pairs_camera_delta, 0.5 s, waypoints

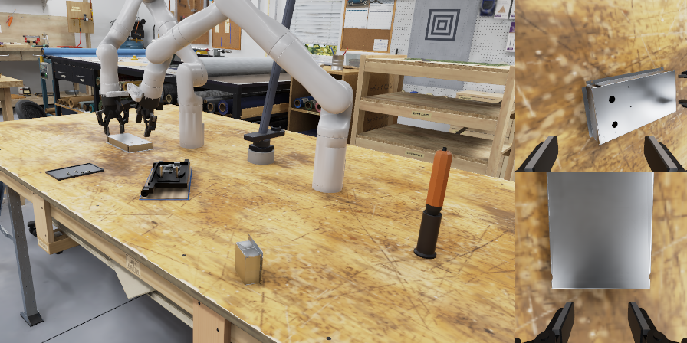R -598 -175 1751, 2 97 25, -73 18 -66, 56. L -428 -168 1563, -34 75 57, -50 -66 56, 83. Camera 1203, 5 -95 -31

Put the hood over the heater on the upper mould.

R: position x=+0 y=+0 z=+0 | L: position x=-28 y=+1 z=+36 rotation rx=+4.0 ry=-5.7 rz=-2.5
